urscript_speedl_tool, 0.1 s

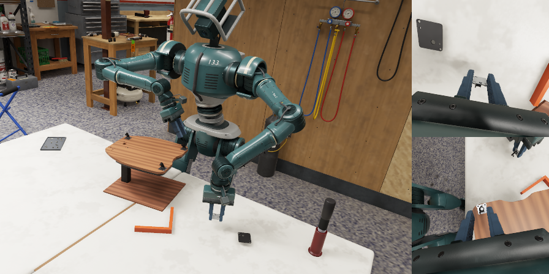R -48 557 1245, 47 87 -18, -37 1 -93, 26. L 110 756 969, 0 100 0, -100 0 7, 27. Base. Camera 808, 4 41 91, 100 -10 0

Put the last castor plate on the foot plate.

speedl(in_tool([0.003, 0.021, -0.016, -0.06, 0.03, 0.06]), a=5) # right
rq_move(195) # right
speedl(in_tool([-0.007, 0.034, -0.035, -0.07, -0.02, -0.08]), a=5) # left
rq_move(217) # left
set_base([0.000, 0.000, 0.00])
